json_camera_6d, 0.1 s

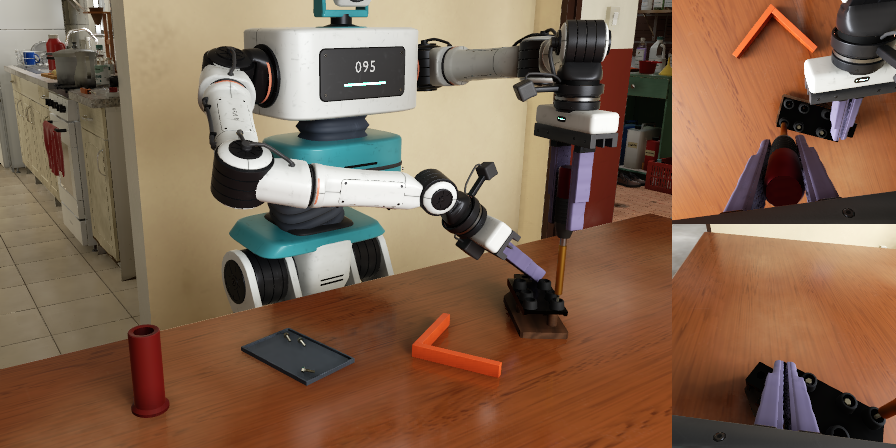R 344 84 1175, 74 52 44, 34 27 -90, 3. L 349 -9 1028, 0 96 28, -34 -26 90, 32. Base. Camera 480, 0 -96 -29
{"right": {"position": [0.344, 0.084, 1.175], "rotation": [0.583, -0.812, -0.020, 0.343, 0.269, -0.900], "gripper": 0.003}, "left": {"position": [0.349, -0.009, 1.028], "rotation": [-0.941, 0.097, -0.325, -0.339, -0.264, 0.903], "gripper": 0.032}, "base": [0.000, 0.000, 0.000]}

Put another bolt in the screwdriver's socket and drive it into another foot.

{"right": {"position": [0.342, 0.092, 1.178], "rotation": [0.600, -0.800, -0.014, 0.343, 0.272, -0.899], "gripper": 0.007}, "left": {"position": [0.350, -0.007, 1.029], "rotation": [-0.941, 0.096, -0.325, -0.339, -0.265, 0.903], "gripper": 0.022}, "base": [0.000, 0.000, 0.000]}
